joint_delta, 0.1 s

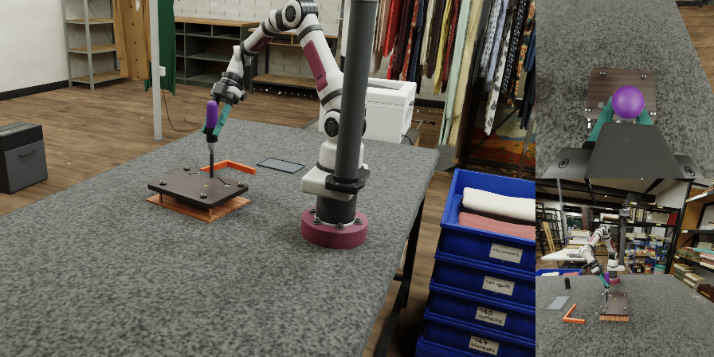R joints 29 31 93 11 84 -148, 404 -69 200, 11 56 -82, 98 -20 0, 32. Camera -286 1144 587, 36 -86 -36, -92 -40 4

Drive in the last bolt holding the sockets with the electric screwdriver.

R499502491491512493468
